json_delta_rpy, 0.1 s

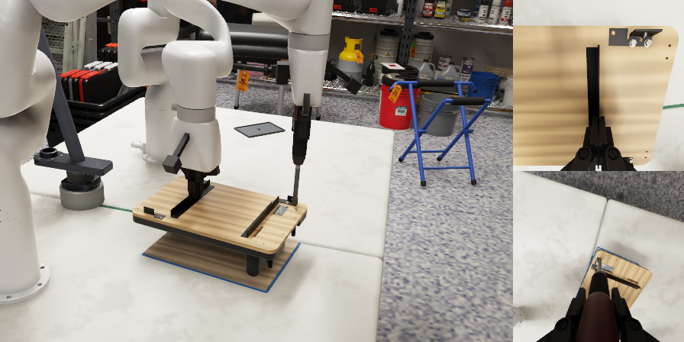R 514 -20 275, 0 1 -100, 27 -96 0, 34. L 310 -59 123, 0 0 -100, -99 14 0, 1. Camera 670 -1010 610, -22 89 -40, 96 26 5

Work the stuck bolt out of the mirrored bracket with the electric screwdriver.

{"right": {"position": {"x": 0.0, "y": 0.0, "z": 2.0}, "grip": 0.00}, "left": {"grip": 0.00}}
